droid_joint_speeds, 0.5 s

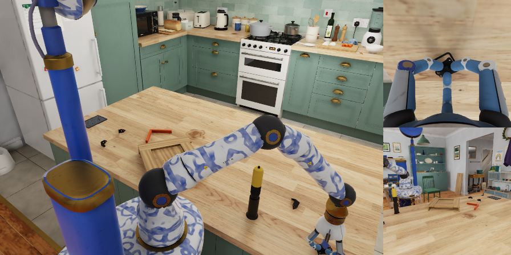R joints 40 59 -16 79 19 45 -124, 415 -420 14, 0 0 -100, 48 88 0, 18, tips 0 -17 133, 14 8 133, -14 9 132. Torso joints 530. Base. Camera -381 -432 868, 71 51 -49, 58 -81 0

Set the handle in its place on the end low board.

[0.00, 0.02, 0.01, 0.00, 0.00, -0.02, 0.00, 0.88, 0.000, 0.000, 0.000, 0.000, 0.000, 0.000, 0.000, 0.000, 0.000, 0.000, 0.000, 0.000, 0.000]
